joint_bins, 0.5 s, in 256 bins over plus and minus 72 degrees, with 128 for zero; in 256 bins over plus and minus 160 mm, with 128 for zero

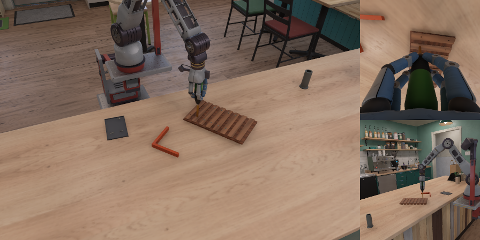R joints -20 28 106 3 45 -116, 806 190 152, 2 5 -100, -68 73 3, 7, tips 20 -10 145, 18 13 146, -18 12 145, -18 -12 145. Torso joints 355. Base. Camera 1757 -284 928, -70 28 -66, 38 93 0

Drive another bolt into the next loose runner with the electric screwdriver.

128 128 128 128 128 128 0 128 128 128 128 128 128 128 128 128 128 128 128 128 128 128 128
